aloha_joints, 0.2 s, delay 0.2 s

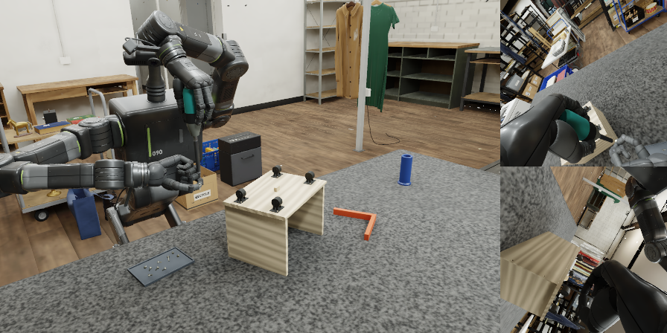R joints 96 63 -86 115 -27 25 32, 524 -90 214, 79 58 -22, -59 81 2, 0, tips 18 39 107, 19 51 107, 7 44 66, -10 42 59, -22 41 54. L joints 142 -9 -90 55 90 -103 80, 521 -94 390, -1 1 -100, -94 -34 0, 29, tips 15 -23 124, 23 -67 125, 6 -67 125, -10 -43 56, -22 -42 51. Torso joints 169. Base. Camera 1336 -492 600, -77 53 -35, 57 82 -4
[2.472, -0.162, -1.566, 0.964, 1.562, -1.804, 1.391, 0.30, 0.015, -0.023, 0.124, 0.023, -0.067, 0.125, 0.006, -0.067, 0.125, -0.010, -0.043, 0.056, -0.022, -0.042, 0.051, 1.677, 1.104, -1.496, 2.002, -0.477, 0.429, 0.563, 0.00, 0.018, 0.039, 0.107, 0.019, 0.051, 0.107, 0.007, 0.044, 0.066, -0.010, 0.042, 0.059, -0.022, 0.041, 0.054, 0.169, 0.000, 0.000, 0.000]

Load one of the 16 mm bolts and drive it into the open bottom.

[2.457, -0.150, -1.570, 0.989, 1.554, -1.794, 1.405, 0.15, 0.018, -0.050, 0.116, 0.021, -0.052, 0.120, 0.006, -0.055, 0.121, -0.010, -0.042, 0.056, -0.021, -0.041, 0.051, 1.677, 1.104, -1.496, 2.002, -0.477, 0.429, 0.563, 0.00, 0.018, 0.042, 0.106, 0.020, 0.049, 0.106, 0.007, 0.044, 0.066, -0.010, 0.042, 0.059, -0.021, 0.040, 0.054, 0.169, 0.000, 0.000, 0.000]
